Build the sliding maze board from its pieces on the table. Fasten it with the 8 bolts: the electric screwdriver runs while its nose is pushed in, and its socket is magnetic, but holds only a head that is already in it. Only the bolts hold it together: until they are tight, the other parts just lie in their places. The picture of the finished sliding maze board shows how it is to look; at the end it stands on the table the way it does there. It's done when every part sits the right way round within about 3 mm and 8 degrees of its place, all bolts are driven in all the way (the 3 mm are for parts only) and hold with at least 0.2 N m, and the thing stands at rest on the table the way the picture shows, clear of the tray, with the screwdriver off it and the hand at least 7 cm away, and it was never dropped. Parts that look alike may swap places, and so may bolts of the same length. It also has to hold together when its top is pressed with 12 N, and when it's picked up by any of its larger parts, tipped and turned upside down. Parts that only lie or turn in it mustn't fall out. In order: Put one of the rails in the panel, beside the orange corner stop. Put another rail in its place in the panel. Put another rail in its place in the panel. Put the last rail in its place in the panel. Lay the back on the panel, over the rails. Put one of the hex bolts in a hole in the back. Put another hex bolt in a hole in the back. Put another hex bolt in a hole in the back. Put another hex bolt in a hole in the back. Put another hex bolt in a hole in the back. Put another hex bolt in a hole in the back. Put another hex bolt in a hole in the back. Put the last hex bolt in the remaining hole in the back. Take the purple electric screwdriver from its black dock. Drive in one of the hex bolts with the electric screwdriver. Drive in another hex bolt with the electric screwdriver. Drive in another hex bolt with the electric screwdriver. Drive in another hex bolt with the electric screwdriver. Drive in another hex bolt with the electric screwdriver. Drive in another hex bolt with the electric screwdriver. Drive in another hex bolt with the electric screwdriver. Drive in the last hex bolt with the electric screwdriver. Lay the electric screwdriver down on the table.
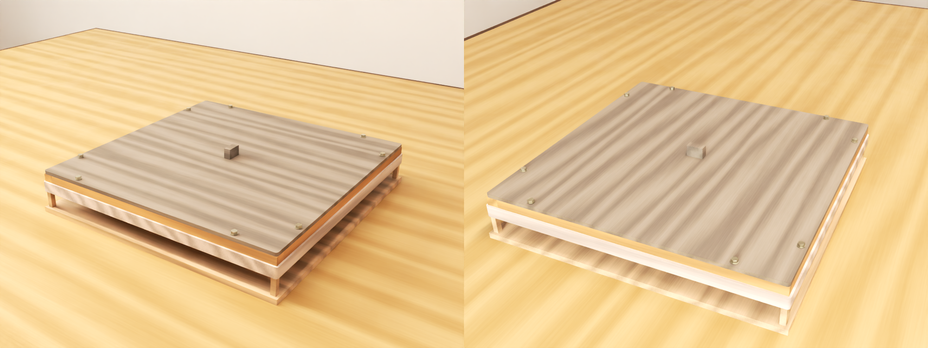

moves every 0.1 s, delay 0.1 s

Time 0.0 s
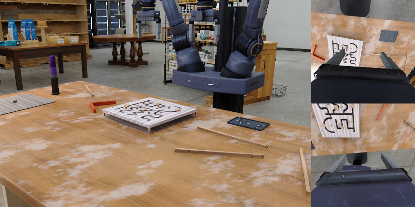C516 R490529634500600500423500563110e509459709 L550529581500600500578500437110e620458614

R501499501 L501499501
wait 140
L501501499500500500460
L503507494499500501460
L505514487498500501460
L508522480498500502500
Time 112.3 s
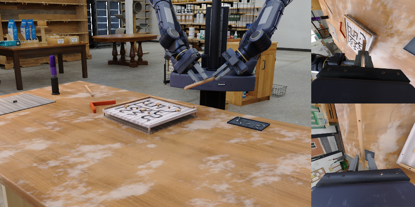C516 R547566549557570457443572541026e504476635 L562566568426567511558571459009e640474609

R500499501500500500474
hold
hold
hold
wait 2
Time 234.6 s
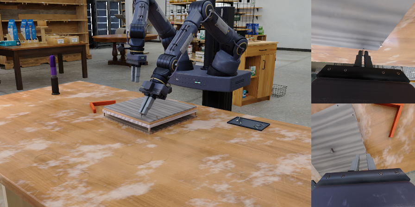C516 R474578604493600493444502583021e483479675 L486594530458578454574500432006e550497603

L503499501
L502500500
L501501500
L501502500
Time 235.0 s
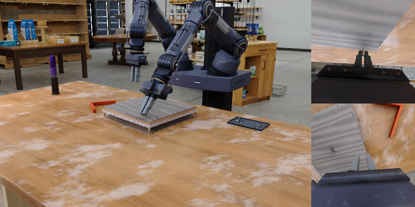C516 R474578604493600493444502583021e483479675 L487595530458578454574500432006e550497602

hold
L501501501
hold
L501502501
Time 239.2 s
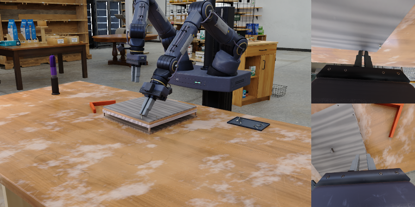C516 R474578604493600493444502583021e483479675 L486596530458578454574500432006e550498602

hold
L500501500
hold
L500501501
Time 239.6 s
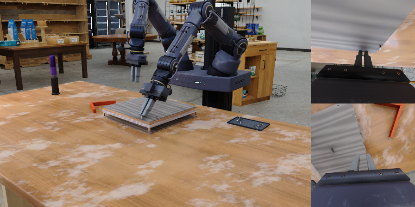C516 R474578604493600493444502583021e483479675 L486597530458578454574500432006e549499602

L500500501
hold
hold
hold
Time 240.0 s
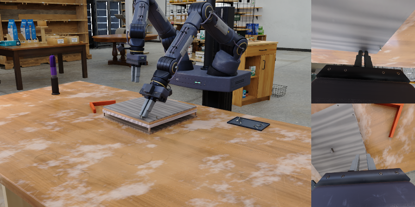C516 R474578604493600493444502583021e483479675 L486597530458578454574500432006e549499602

hold
hold
hold
hold
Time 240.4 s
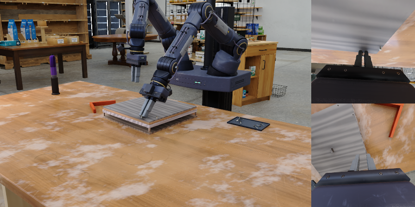C516 R474578604493600493444502583021e483479675 L486597530458578454574500432006e549499602

hold
hold
hold
hold
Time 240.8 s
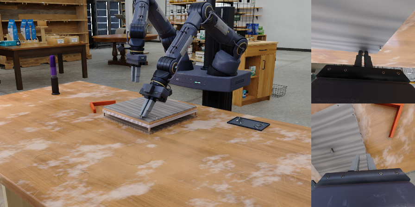C516 R474578604493600493444502583021e483479675 L486597530458578454574500432006e549499602

hold
hold
hold
hold
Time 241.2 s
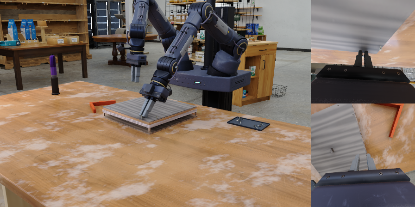C516 R474578604493600493444502583021e483479675 L486597530458578454574500432006e549499602

hold
hold
hold
hold
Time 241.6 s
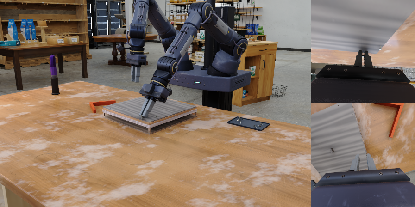C516 R474578604493600493444502583021e483479675 L486597530458578454574500432006e549499602

hold
hold
hold
hold
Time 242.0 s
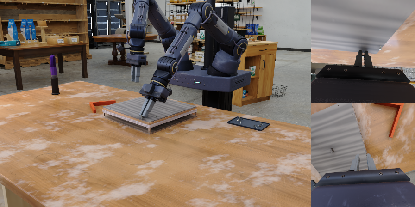C516 R474578604493600493444502583021e483479675 L486597530458578454574500432006e549499602

hold
hold
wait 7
L500499501500500501509
hold
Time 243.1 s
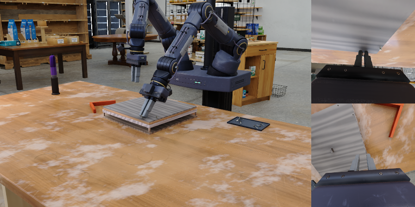C516 R474578604493600493444502583021e483479675 L486597530458578454574500432006e549499602

L501498502
hold
L501499501501500499500
hold
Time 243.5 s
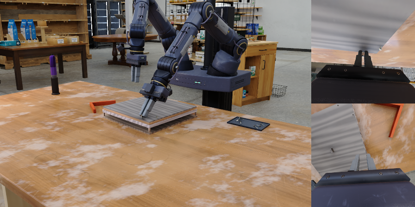C516 R474578604493600493445502583021e483479675 L486597530458579455574501432007e550498602

L501500501502500498500
L501500501506500494500
L501500502511500490500
L502500502513500488509
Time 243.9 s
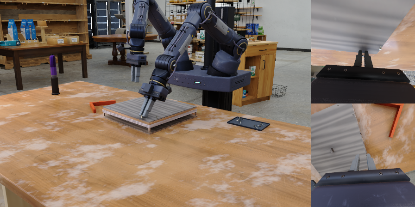C516 R474578604493600493444502583021e483479675 L486597530465586463574501432007e547501602

L503501502513500487500
L502501501513500487500
L502500501513500488515
L502500502508500493506
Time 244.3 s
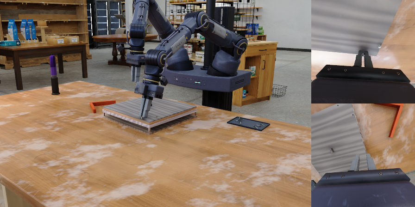C516 R474578604493600493444502583021e483479675 L487598530482597481574500432021e544513599

L502498502502500498497
L504489502
L509482502500499500500
L523484502503497501497
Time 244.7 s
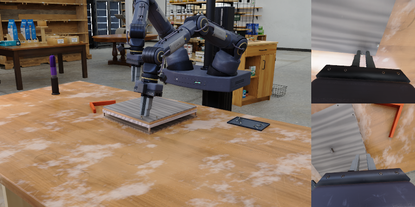C516 R474578604493600493444502583021e483479675 L489594531484597483574500433018e545511599

L539490503506493502500
L549496505508490502500
L554499506510488502500
L554501505511487501509
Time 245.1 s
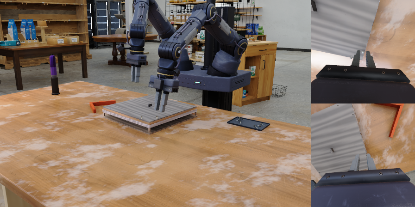C516 R474578604493600493444502583021e483479675 L508592533483598492583510444013e556498597

L553502504512487501500
L552503504513486501500
L549503505513486500500
L548503506513486499497e519500490
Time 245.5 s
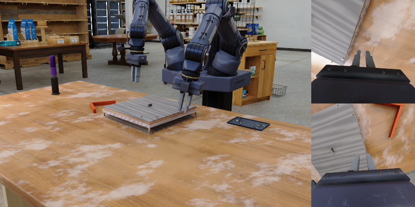C516 R474578604493600493444502583021e483479675 L531593534482598506592519465016e568493592

L547503506512486499500
L545503505512486498500
L544504504512486498500
L545503505512486497500
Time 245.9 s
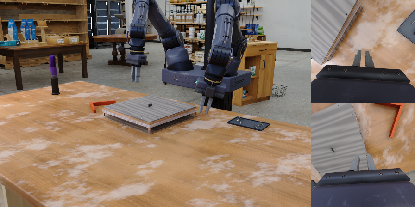C516 R474578604493600493444502583021e483479675 L551595536481596520597521490013e577494587

L546502506513486497500
L548503505513486496500
L550504504512487496500
L552504505512487495500
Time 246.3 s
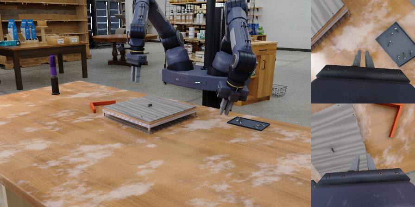C516 R474578604493600493444502583021e483479675 L572597538480592534598516514013e586498583

L553504506512487495500
L552505506511488495500
L547506505510491495500
L541508504508493496500
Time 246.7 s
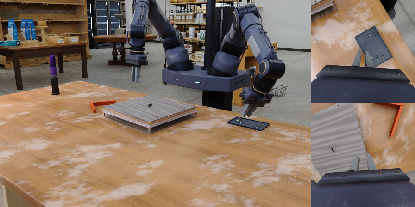C516 R474578604493600493444502583021e483479675 L594599540480586546594504533013e595505578

L533511503506494497500
L521514503
L509516502501499499500
L502510501
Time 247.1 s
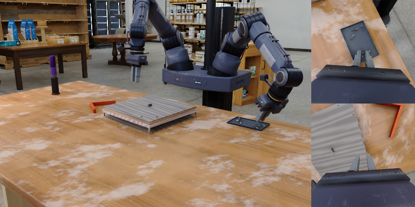C516 R474578604493600493444502583021e483479675 L604606540479584550592500538013e600513575

hold
hold
hold
hold
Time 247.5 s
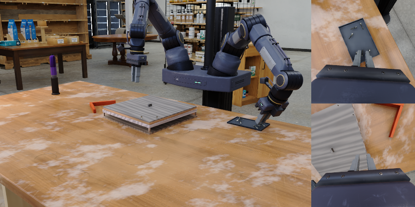C516 R474578604493600493444502583021e483479675 L604607540480584550592500538013e600513575

hold
hold
hold
hold
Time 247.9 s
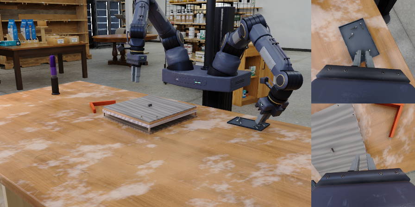C516 R474578604493600493444502583021e483479675 L604606540480584550592500538013e600513575

hold
hold
hold
hold
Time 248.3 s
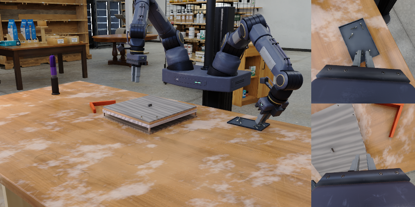C516 R474578604493600493444502583021e483479675 L604606540480584550592500538013e600513575

hold
hold
hold
hold
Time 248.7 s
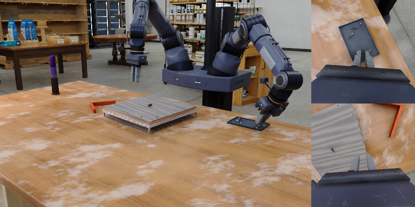C516 R474578604493600493444502583021e483479675 L604606540480584550592500538013e600513575

hold
hold
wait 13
L499499501500499500500
L498501499499495500500
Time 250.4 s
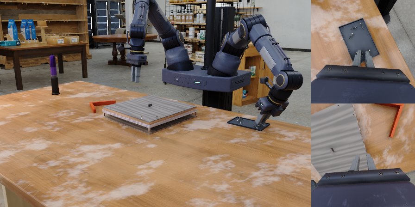C516 R474578604493600493444502583021e483479675 L604606540480584550592500539013e600513575

L497503498499493500500
L498504500
L499504501
L500503501
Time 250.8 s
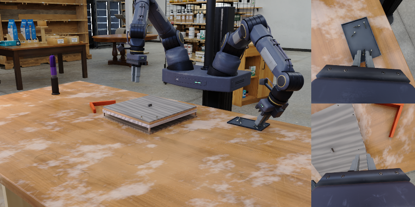C516 R474578604493600493444502583021e483479675 L603608540476584548590500545013e601514574

L500502501
hold
hold
L500499501500500500488
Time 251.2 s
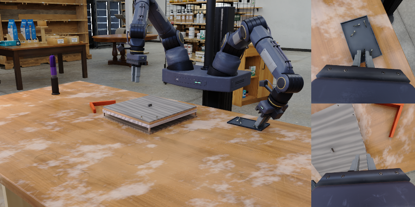C516 R474578604493600493444502583021e483479675 L604609539476585548590500545013e601515574

hold
hold
hold
hold
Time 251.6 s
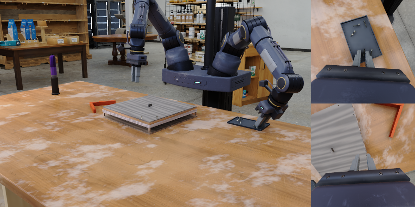C516 R474578604493600493444502583021e483479675 L604609539476584548590500545006e601515574

hold
R499499504 L500495501
R496499512500502500500 L500486501e496493502
R492499521500504499500 L499475502499501501500
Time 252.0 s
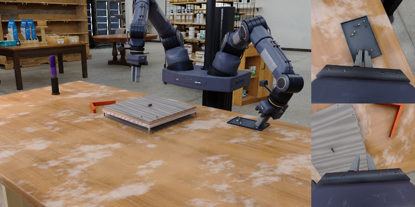C516 R474578605493600493445502583021e483478677 L604608539476584548590500545006e600513575

R488499530500506499500 L495466502497502503500
R485499539500508499500 L487462503495504505500
R484499545500511498500 L473465507493507507500
R482500548501513497500 L461472510491508508500
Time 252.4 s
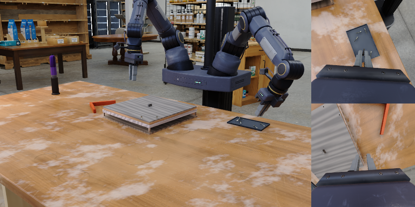C516 R469577619494600494454502589021e481472687 L600594540474586544591507540006e599499580

R480499549501513497500 L453483513490509509500
R480498545501512498500 L452492515489509509500
R483499541501511499500 L453497515488509509500
R485500538501509499500 L452498514488510509500
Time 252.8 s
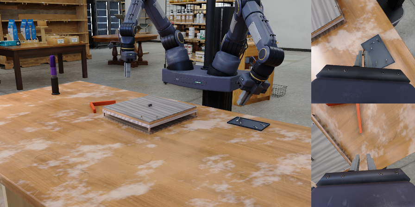C516 R460577639496600496472503596021e480468700 L579588545468588534594525525006e595487588

R488500532501507499500 L455498513488510509500e491485514
R490500526500505499500 L456498513487510509500
R492500520500503499500 L458499511487510508500
R495500514501502500500 L458499511487510508500
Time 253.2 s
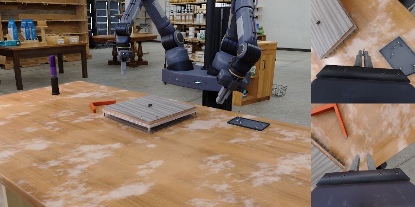C516 R455577651498600497481503598021e480467708 L559588551460589523592540504006e592481594

R498499506 L458499511487510507500
R500499502 L459498511487509507500
L458498511486509507500
L458499511486509506500
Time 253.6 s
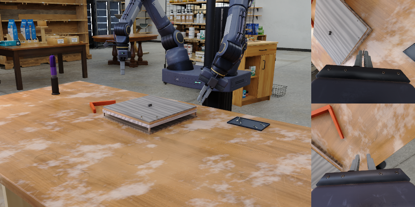C516 R453577654497600498482502598021e480466708 L541588555453588512586548482006e590478597

L458498511486510506500
L458498512485510506500
L459498512485509505500
L459499512485509505500
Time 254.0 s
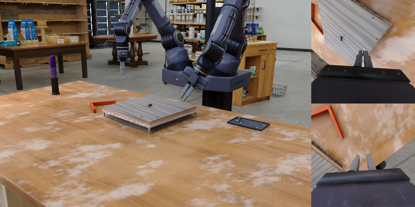C516 R453578654497600498482502598021e480466708 L522587560447585500577548459006e587478598

L459499511485509505500
L459499511485509504500
L459498513485509504500
L458497514484508504500
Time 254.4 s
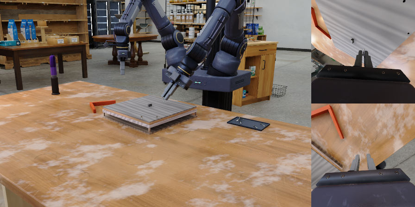C516 R453578654497600498482502598021e480466708 L503587565441580489567541438006e582481596

L456497513484508503500
L454497512484508503500
L453497512484508503500
L453497513484507502500
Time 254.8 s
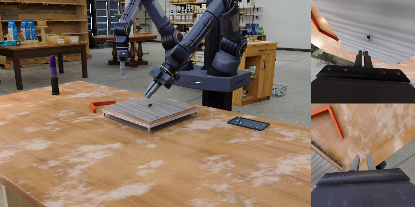C516 R453578654497600498482502598021e480466708 L483586570436573478557527422006e570486597

L452498515484507502500
L453499515485506501500e461514516
L457502513488505501500
L462505511490504501500
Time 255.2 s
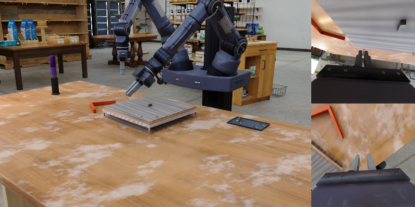C516 R453577654497600498482502598021e480466708 L462586576432566469548509413006e554491604

L470510508492503501500
L479513506495502501500
L491514503498501500500
L498513501
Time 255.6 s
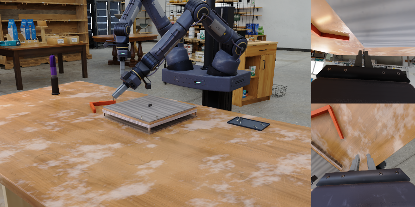C516 R453578654497600498482502598021e480466708 L450591579430562466545501410006e544498607

hold
L501501500
hold
hold
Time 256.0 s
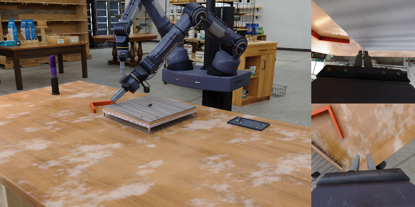C516 R453578654497600498482502598021e480466708 L450594579430563466544501410006e544500607

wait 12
L502501501
L502503502
L502503502
L501502501
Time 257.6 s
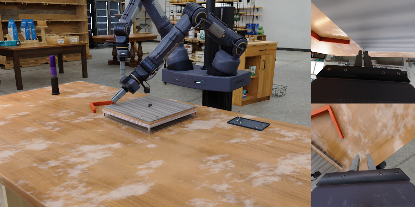C516 R453578654497600498482502598021e480466708 L450595580430562465544500410006e544500606

L501503501500500500500
L501499500
hold
hold
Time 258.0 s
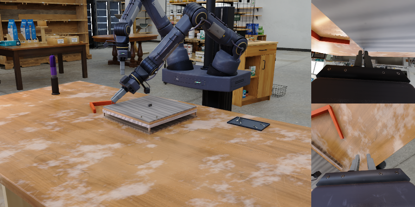C516 R453578654497600498482502598021e480466708 L450595580430562465544500410006e544500606

hold
hold
hold
hold
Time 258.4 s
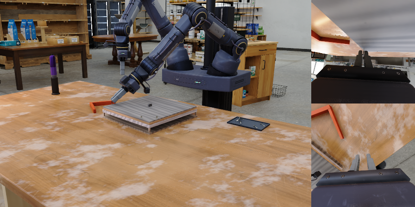C516 R453578654497600498482502598021e480466708 L450595580430562465544500410006e544500606

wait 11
L501500501
L500500501
L500500500
L501500499
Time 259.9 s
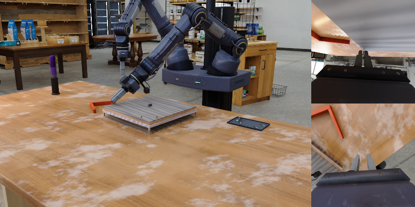C516 R453578654497600498482502598021e480466708 L450595580430562465545500410006e544500606

L502500499
L502500500
L502500501
hold
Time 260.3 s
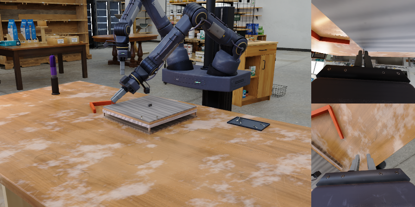C516 R453578654497600498482502598021e480466708 L450595580430562465545500410006e544501606

hold
hold
L501500501
hold
